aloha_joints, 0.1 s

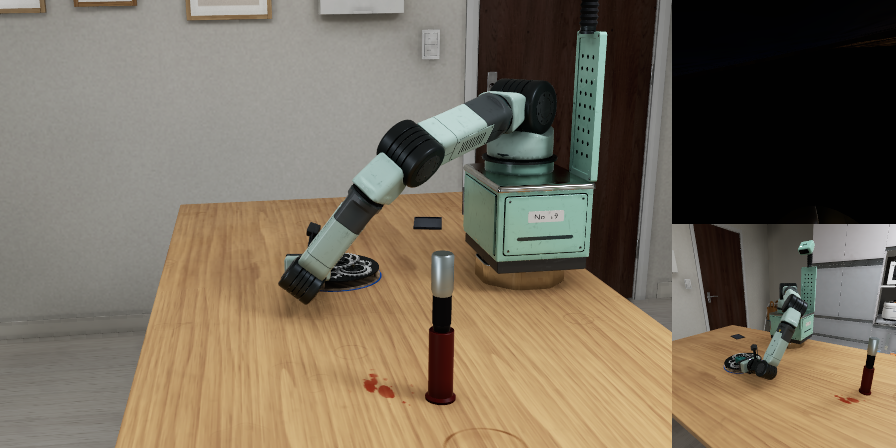R joints -39 94 -32 66 -28 83 -37, 466 -51 54, -17 -98 -10, 98 -17 0, 6. Camera 613 1656 594, -11 -96 -26, -99 12 -2
[-0.689, 1.635, -0.558, 1.148, -0.488, 1.448, -0.648, 0.06]

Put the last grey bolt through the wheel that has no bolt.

[-0.686, 1.640, -0.557, 1.137, -0.488, 1.452, -0.649, 0.00]
